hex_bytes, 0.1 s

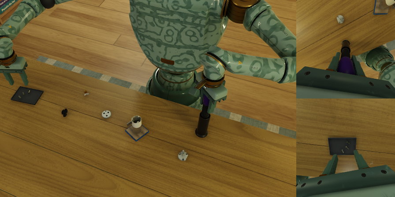R -546 908 864, 0 100 0, -100 0 4, 50. L 191 822 662, 0 100 -1, -46 1 89, 35. Base. Camera 989, -1 76 65, 100 1 0

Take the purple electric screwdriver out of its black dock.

8038018117F27FF7E48B47FD8047CD800800800FED800800800
